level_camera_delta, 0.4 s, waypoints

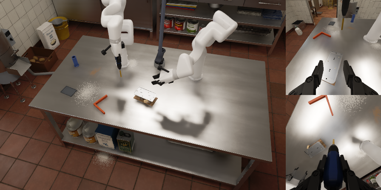R -224 1058 1268, -1 100 -2, -41 2 91, 32. L 40 1182 1162, -87 47 15, 18 0 98, 49. Camera 2156, -3 76 65, 100 4 0

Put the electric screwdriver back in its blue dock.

R379490588501513501469 L500501500500500500500
